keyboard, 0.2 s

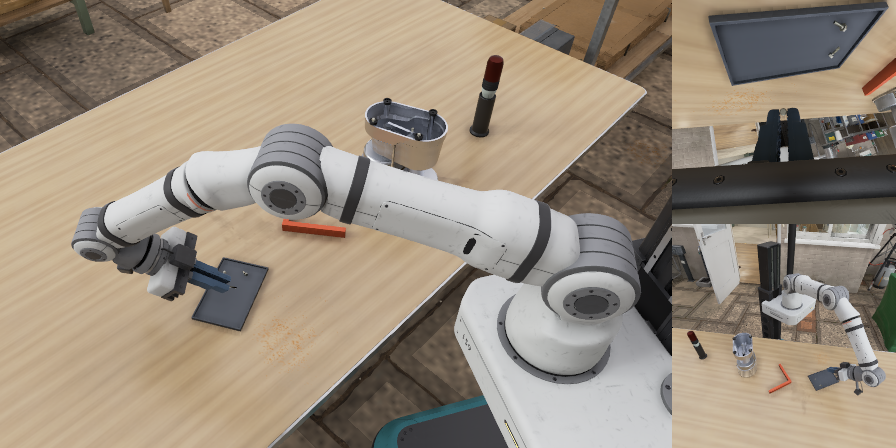R -194 844 628, 76 65 7, 7 -19 98, 7. Base. Camera 1679, 1 74 67, 100 -1 0

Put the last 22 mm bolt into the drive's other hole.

> d22 r24 w20 i6 e7 j4
